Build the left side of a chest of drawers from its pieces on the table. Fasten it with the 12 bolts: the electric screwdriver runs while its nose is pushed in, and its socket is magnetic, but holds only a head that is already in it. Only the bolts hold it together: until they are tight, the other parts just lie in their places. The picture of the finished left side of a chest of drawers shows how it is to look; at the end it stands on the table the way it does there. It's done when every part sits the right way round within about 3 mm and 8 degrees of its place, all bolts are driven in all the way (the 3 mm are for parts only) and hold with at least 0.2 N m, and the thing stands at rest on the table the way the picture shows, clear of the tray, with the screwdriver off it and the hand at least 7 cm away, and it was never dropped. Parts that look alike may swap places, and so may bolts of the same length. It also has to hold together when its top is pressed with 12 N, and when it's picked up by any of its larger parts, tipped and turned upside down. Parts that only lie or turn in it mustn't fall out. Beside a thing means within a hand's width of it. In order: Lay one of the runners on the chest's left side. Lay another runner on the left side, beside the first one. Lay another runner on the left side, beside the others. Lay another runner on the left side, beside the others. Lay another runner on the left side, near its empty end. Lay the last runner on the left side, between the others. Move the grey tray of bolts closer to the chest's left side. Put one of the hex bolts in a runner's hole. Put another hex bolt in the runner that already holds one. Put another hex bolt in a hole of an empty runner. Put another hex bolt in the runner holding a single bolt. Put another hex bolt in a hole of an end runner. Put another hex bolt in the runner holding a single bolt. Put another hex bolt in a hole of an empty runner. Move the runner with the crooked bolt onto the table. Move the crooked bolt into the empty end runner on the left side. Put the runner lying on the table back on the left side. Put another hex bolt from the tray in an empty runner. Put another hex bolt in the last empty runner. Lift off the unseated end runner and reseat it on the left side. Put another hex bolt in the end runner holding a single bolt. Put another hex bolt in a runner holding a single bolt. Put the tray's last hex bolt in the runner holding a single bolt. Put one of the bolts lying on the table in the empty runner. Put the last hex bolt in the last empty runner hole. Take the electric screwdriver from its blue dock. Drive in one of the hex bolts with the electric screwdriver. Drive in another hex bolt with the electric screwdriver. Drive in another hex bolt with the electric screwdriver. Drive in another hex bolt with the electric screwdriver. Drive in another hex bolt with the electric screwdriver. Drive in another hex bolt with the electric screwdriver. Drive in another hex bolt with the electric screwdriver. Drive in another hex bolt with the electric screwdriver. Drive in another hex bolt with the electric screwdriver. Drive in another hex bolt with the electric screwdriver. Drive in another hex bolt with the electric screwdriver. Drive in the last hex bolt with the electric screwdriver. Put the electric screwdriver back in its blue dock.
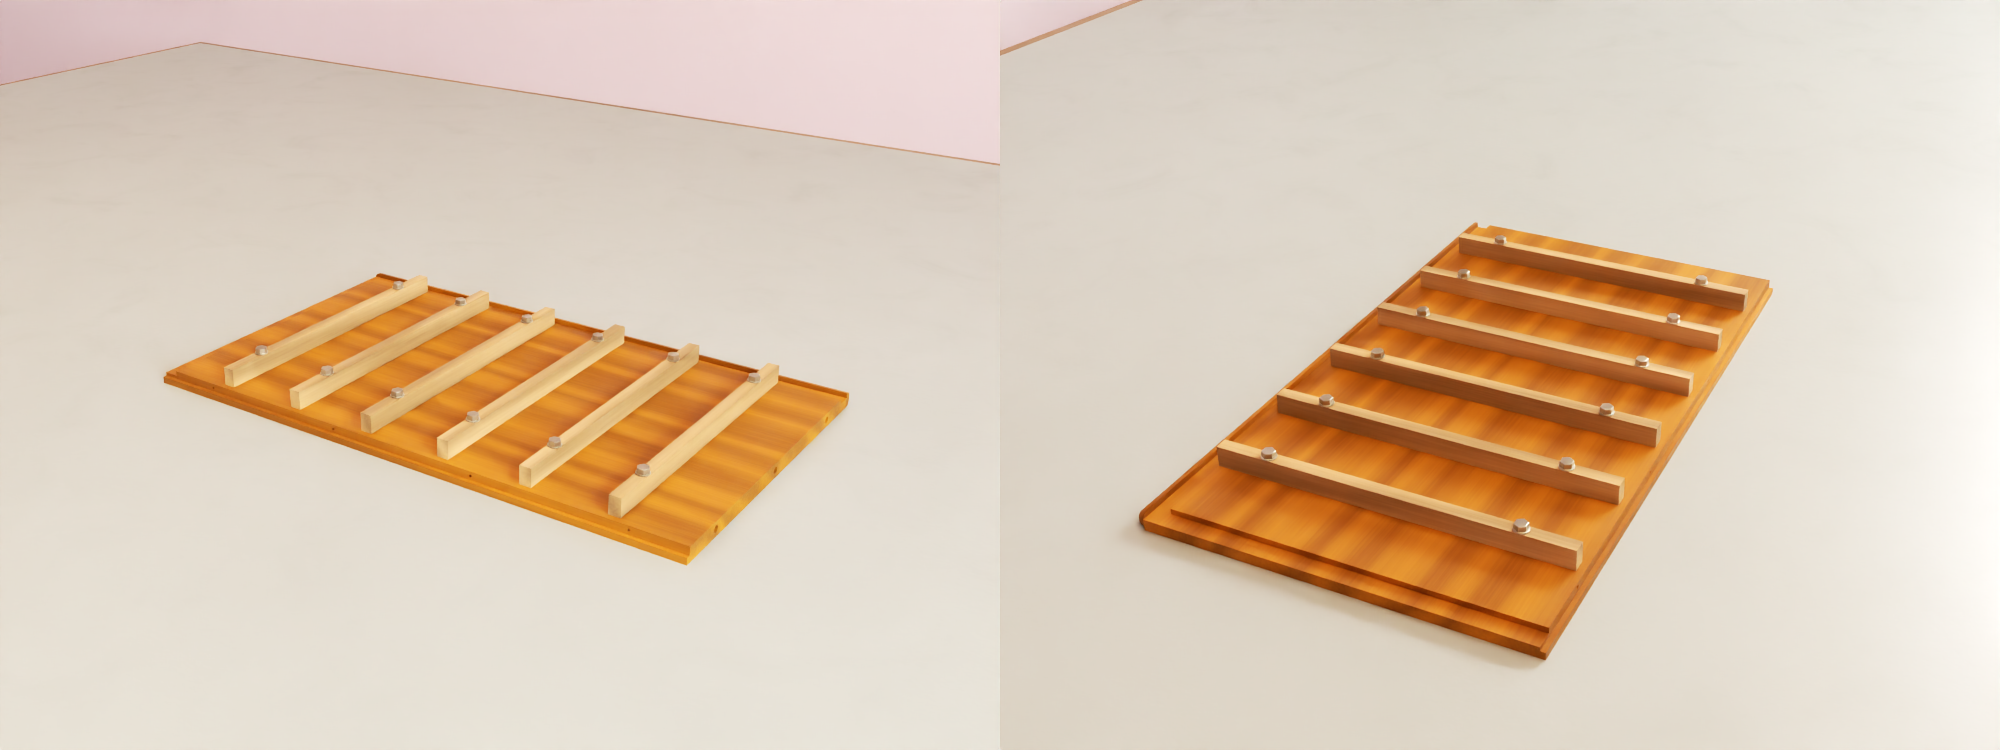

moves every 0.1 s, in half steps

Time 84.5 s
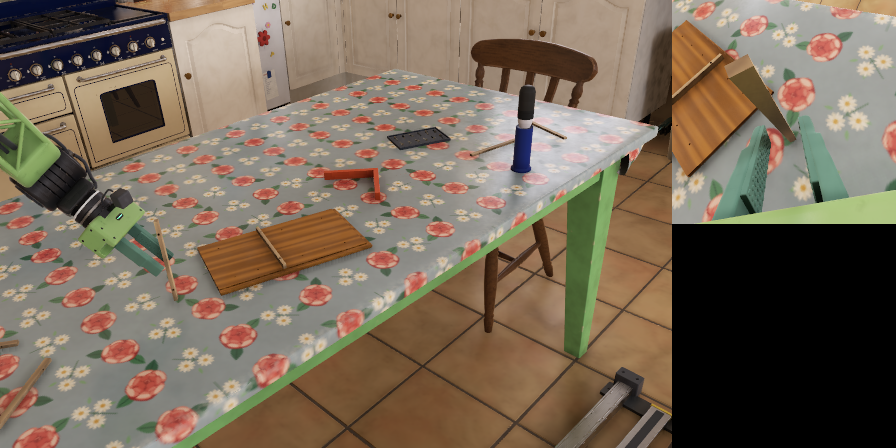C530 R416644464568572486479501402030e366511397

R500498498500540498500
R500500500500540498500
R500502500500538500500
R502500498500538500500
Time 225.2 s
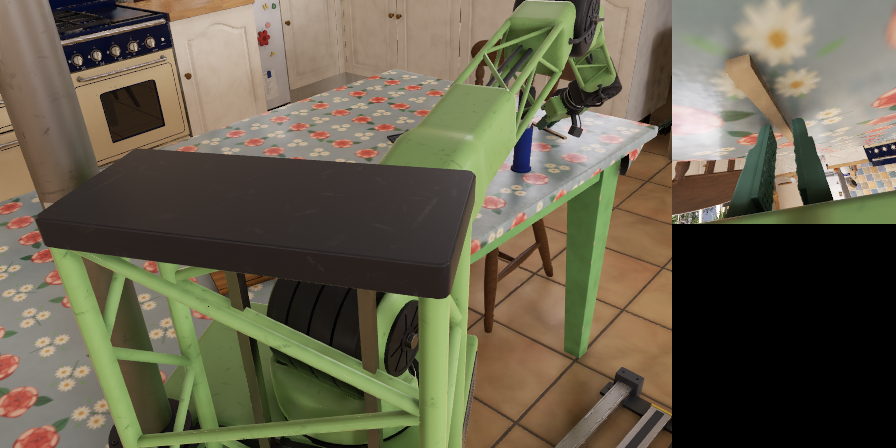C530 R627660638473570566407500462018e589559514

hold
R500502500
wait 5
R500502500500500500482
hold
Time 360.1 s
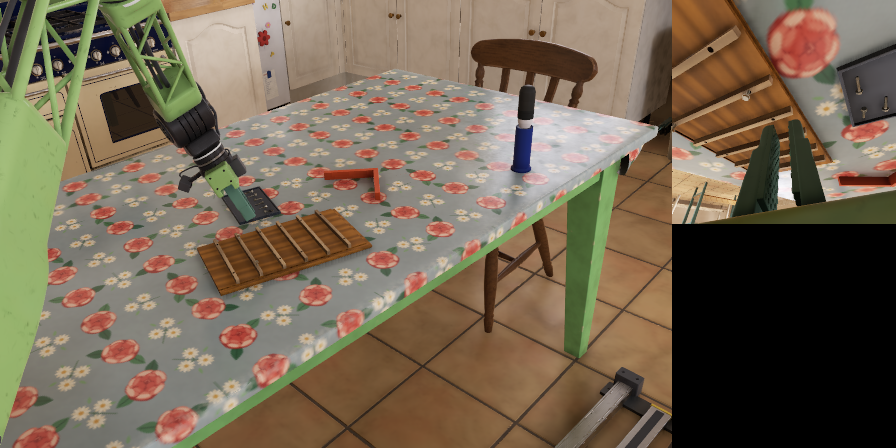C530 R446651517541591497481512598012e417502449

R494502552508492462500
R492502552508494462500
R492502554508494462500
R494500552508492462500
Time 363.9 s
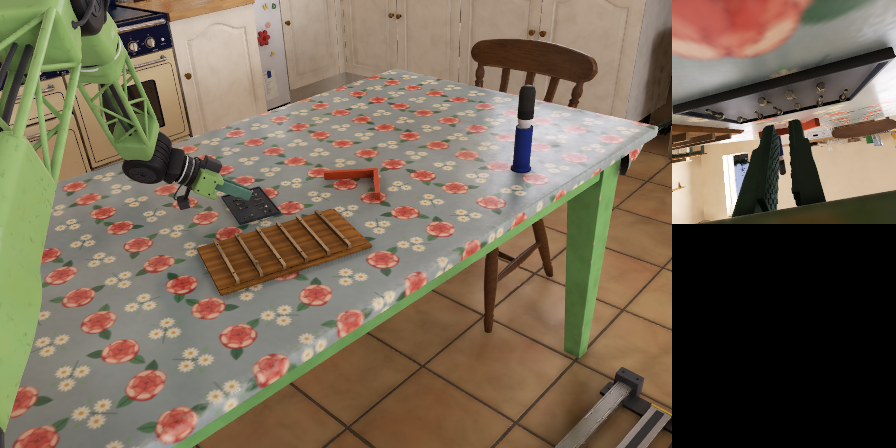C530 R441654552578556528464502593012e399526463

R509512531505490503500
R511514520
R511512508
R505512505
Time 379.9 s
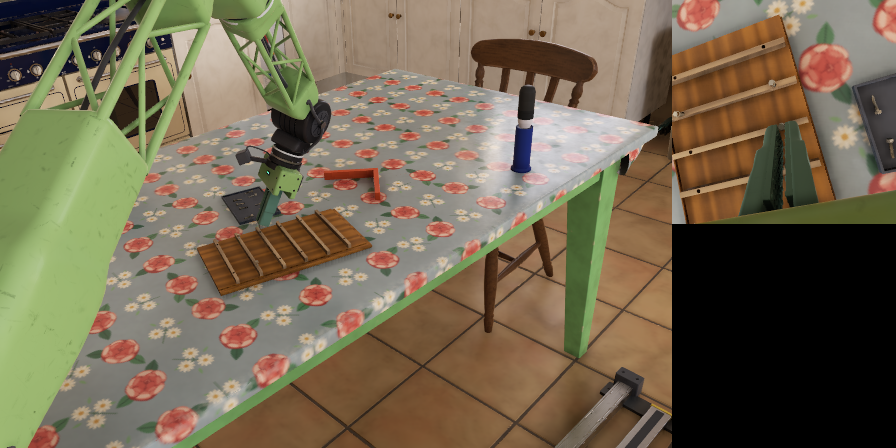C530 R448654513459589480462503592006e454512450

R500504500
R500508500
R500508500
R500508500
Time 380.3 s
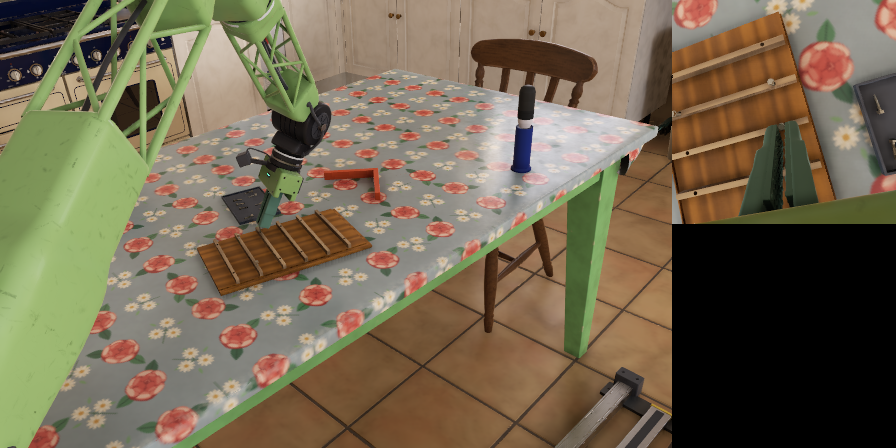C530 R448656513459589480462503592006e454513451

R500506500
R500506500
R500508500
R500508500
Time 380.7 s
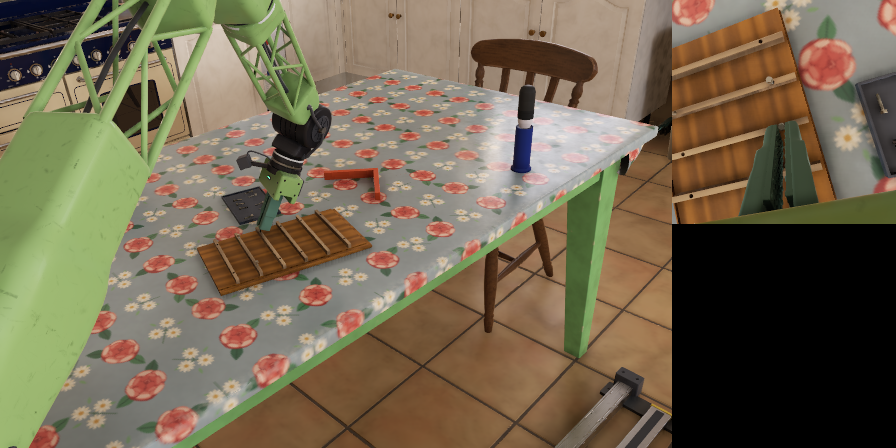C530 R448657513459589480462503592006e454514451

R500506500
R500506500
R500508500
R500508502
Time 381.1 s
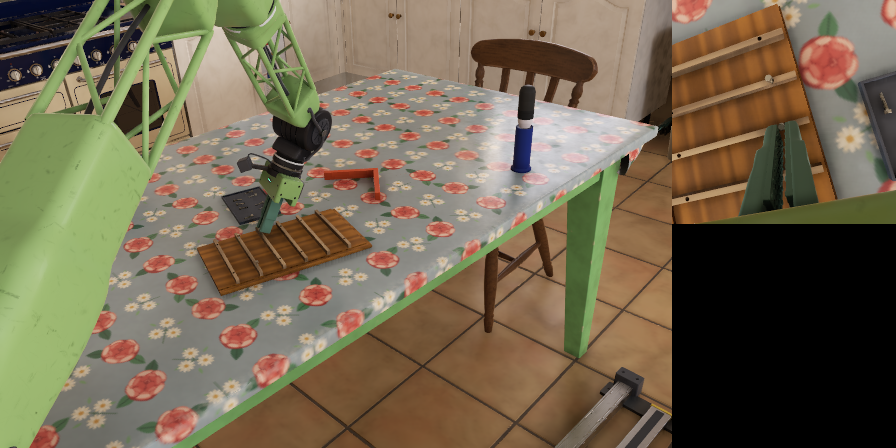C530 R448658513459589480462503592006e454515452

R500510502
hold
R500508500
R498508500
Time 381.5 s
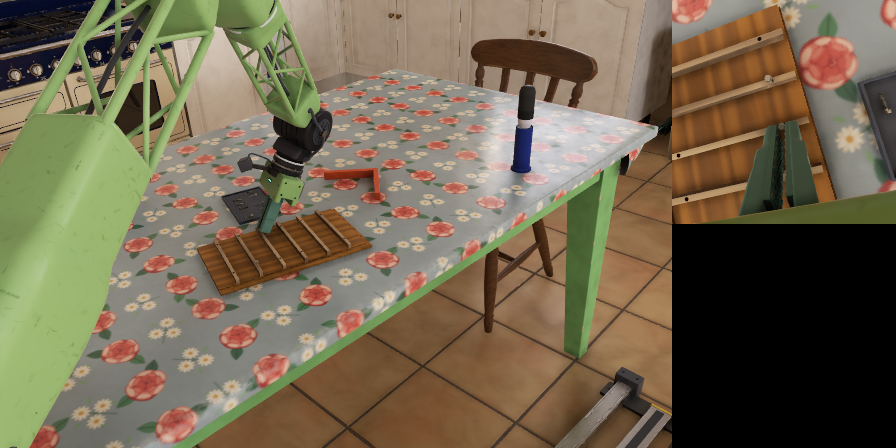C530 R448658513458589480462503592006e454515452

hold
R500508500
hold
hold
hold
hold
hold
hold
hold
hold
R500506500
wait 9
R500502502
R500498502
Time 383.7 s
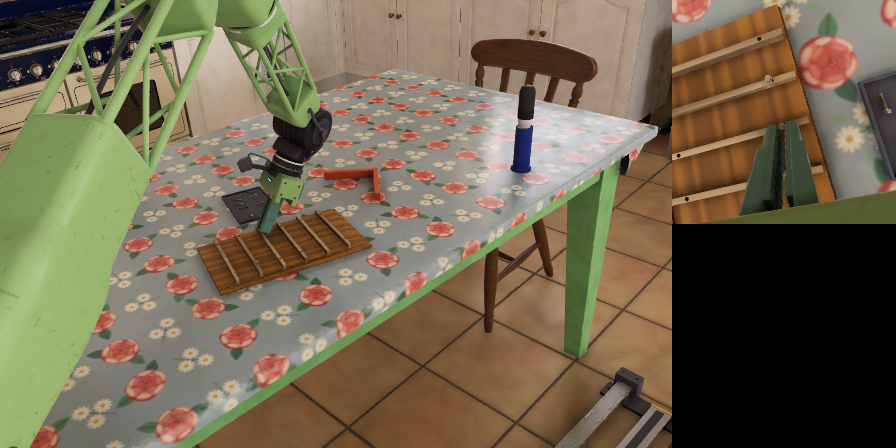C530 R448658513459589480462503592006e454515452

hold
hold
hold
hold
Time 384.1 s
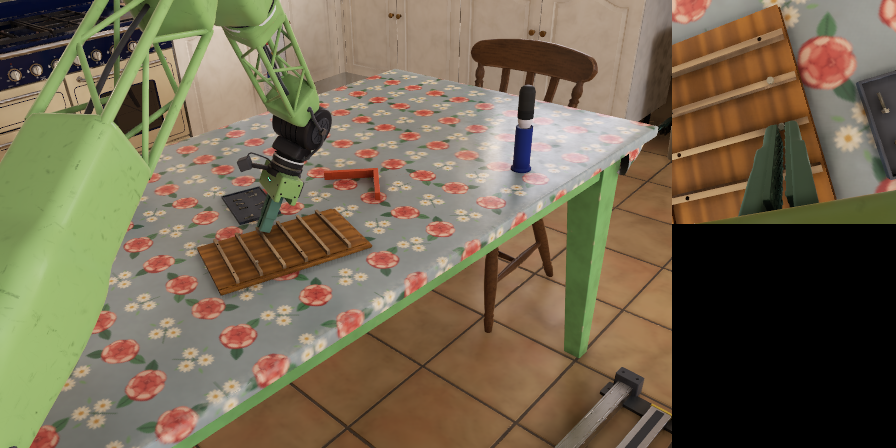C530 R448658513459589480462503592006e454515452

R500500500500500500514
R500500500500500500506
hold
hold
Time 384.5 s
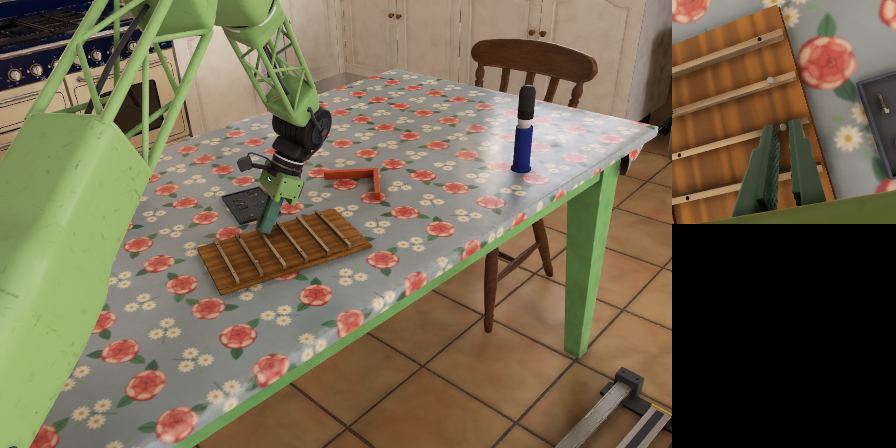C530 R448658513459589480462503592012e454515452

hold
hold
hold
hold
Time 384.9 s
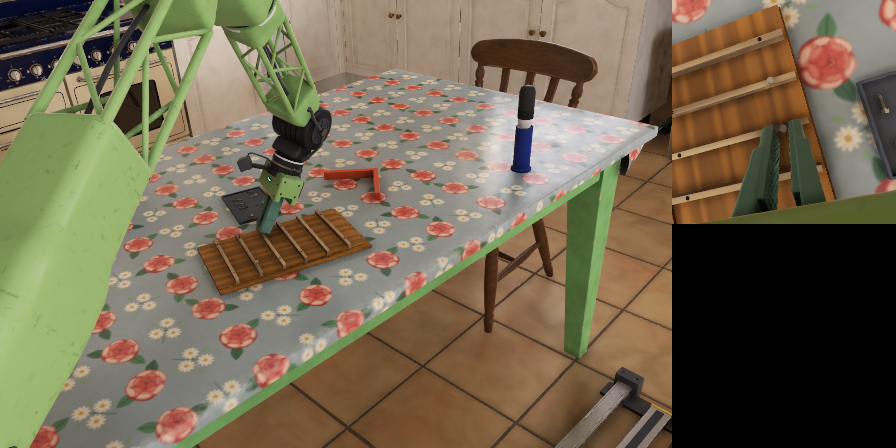C530 R448658513459589480462503592012e454515452

hold
hold
hold
hold
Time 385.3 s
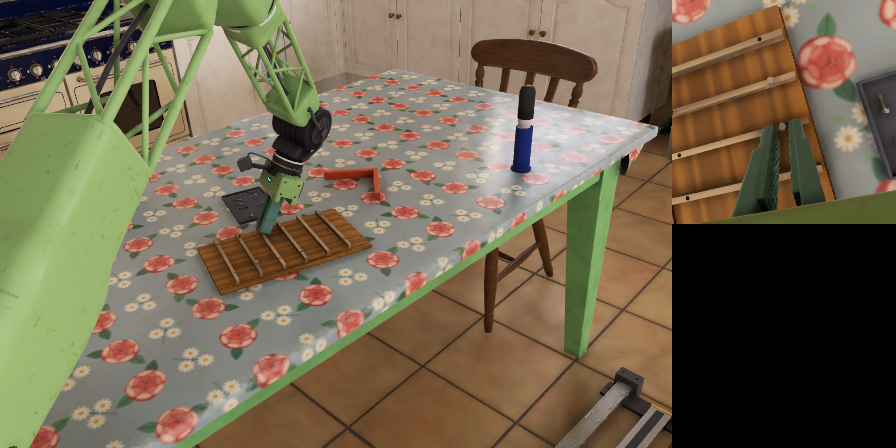C530 R448658513459589480462503592012e454515452

hold
hold
hold
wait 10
R500498500
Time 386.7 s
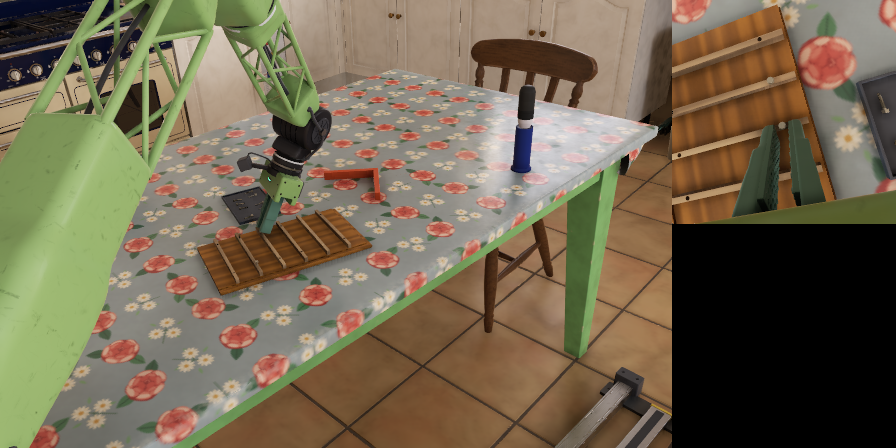C530 R448658513459589480462503592012e454515452

R500494500
R500486500
R498476500500500498500
R498470502501500494500
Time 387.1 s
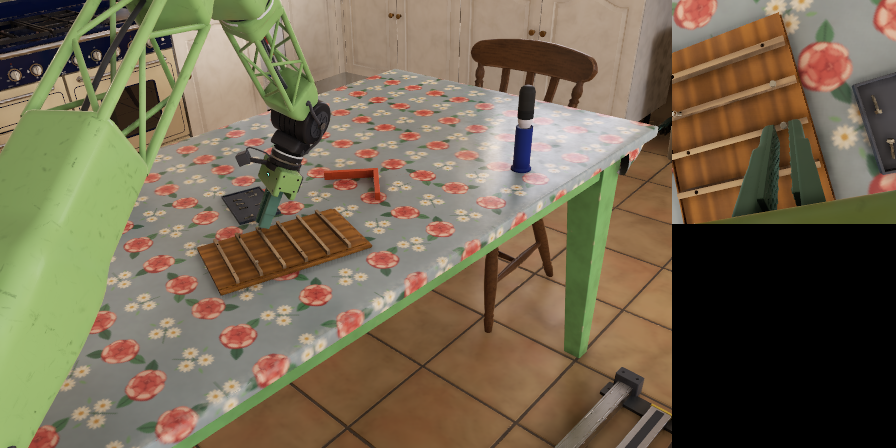C530 R448654513460589480462503592012e453513451

R497472507504500487500
R496480513505500479500
R495490517508500472500
R495500521509500466500
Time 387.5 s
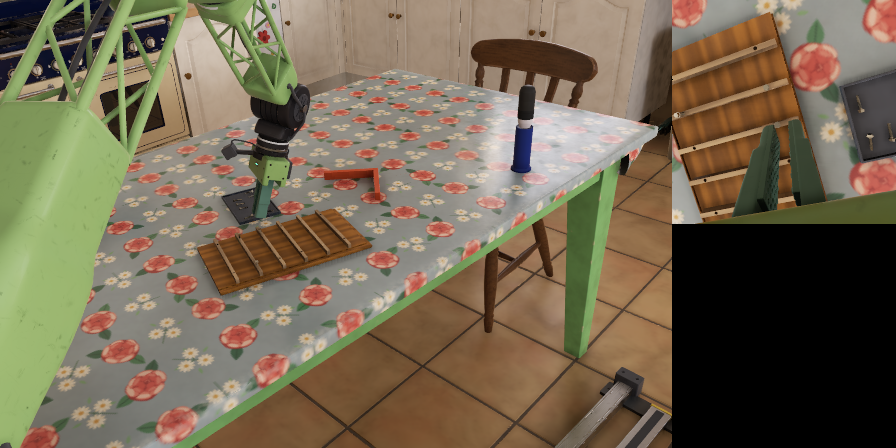C530 R447651516475596485463505593012e447507448

R496504523509502464500
R494502523510502464500
R496502523510500464500
R496502525510500464500
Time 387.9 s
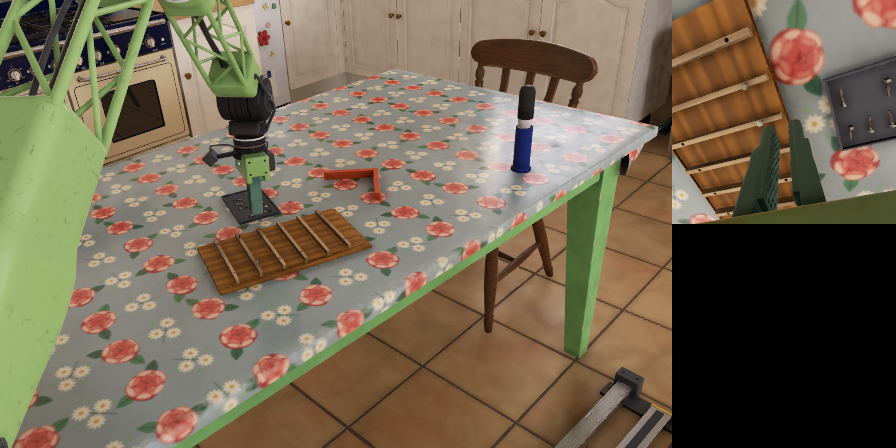C530 R446651521500600491465508593012e436503448

R496504525510500462500
R496502523510500462500
R494502523510502464500
R494504523509502464500
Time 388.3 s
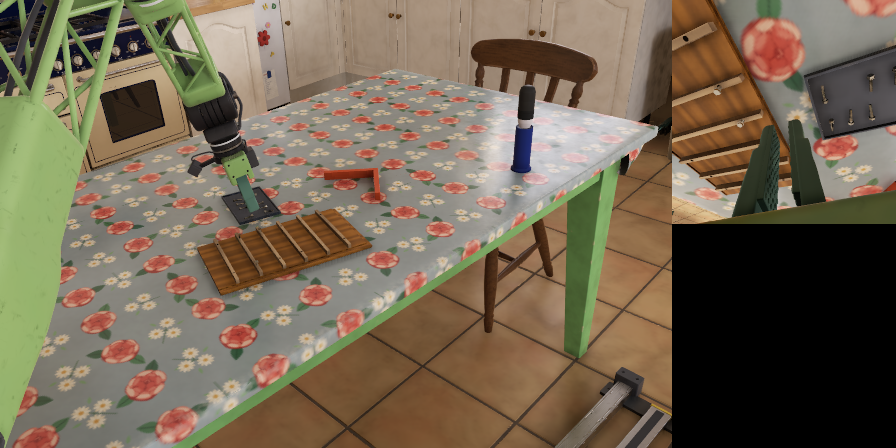C530 R445652526526597499469510594012e425503450

R496502523508500462500
R496500525510500462500
R496498523510500462500
R496498523510502462500
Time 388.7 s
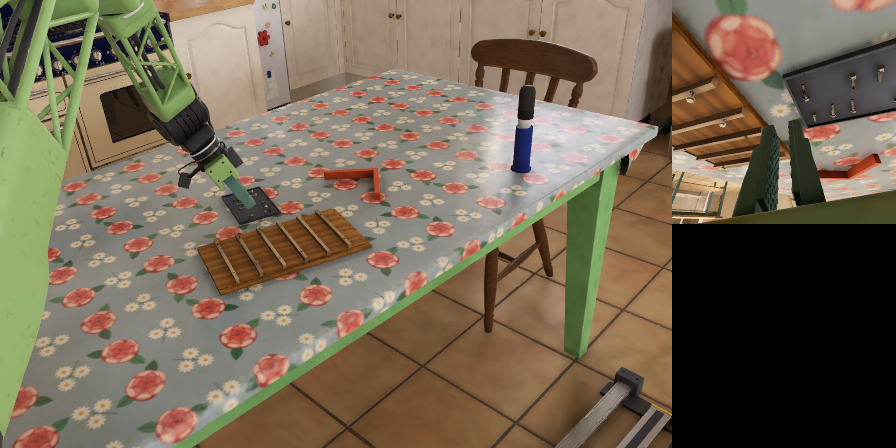C530 R444651531551586505472512595012e414507453

R494500523510502462500
R494500523510502462500
R496498523510500462500
R496498523509500464500
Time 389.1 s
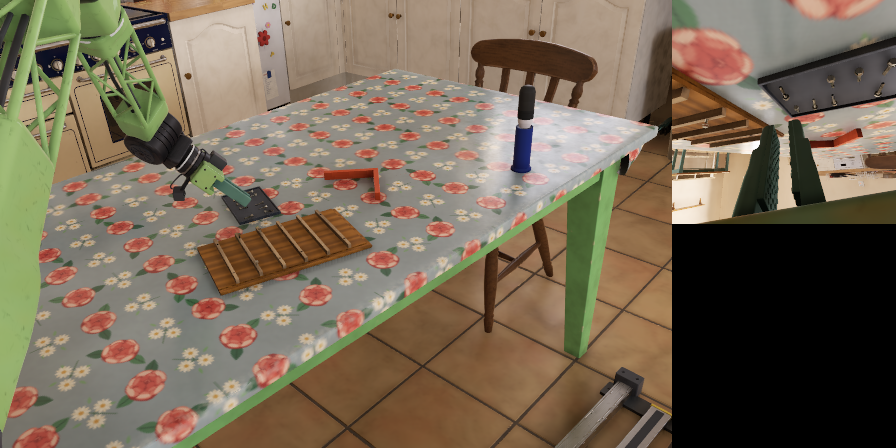C530 R442651536571569510475511596012e404515457

R497498521509500468500
R499498516508500472500
R500500510505500481500
R499502506502502488500
